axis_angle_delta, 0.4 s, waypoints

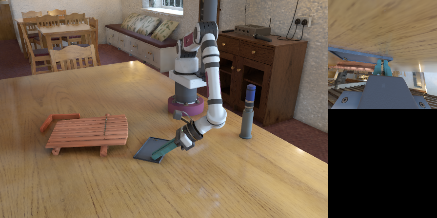R 312 307 17, 67 -43 -61, 55 84 0, 6. Camera 664 1038 550, -43 -81 -41, -88 47 -1

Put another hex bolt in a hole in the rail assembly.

position: 0.4 -2.7 3.3; rotation: 0.80 0.38 -0.46 6.9; gripper: 0.0
